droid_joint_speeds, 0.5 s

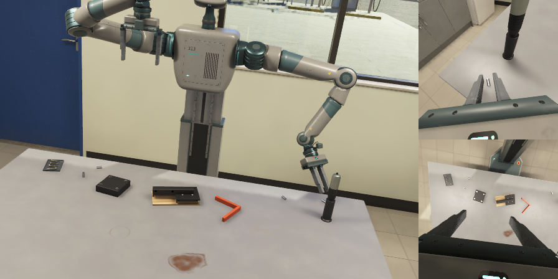R joints 106 40 -66 112 -64 116 -100, 482 -203 607, 0 -1 -100, 0 100 -1, 128. L joints 57 87 -134 115 -25 -60 147, 301 654 63, 54 44 -71, 63 -77 0, 28. Torso joints 844. Camera 2166 275 1020, -92 -9 -39, -14 99 10

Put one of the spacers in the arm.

[0.00, 0.00, -0.02, 0.01, 0.00, -0.01, 0.00, 0.00, -0.40, -0.03, 0.39, -0.05, -0.02, -0.01, 0.02, 0.78, 0.004]
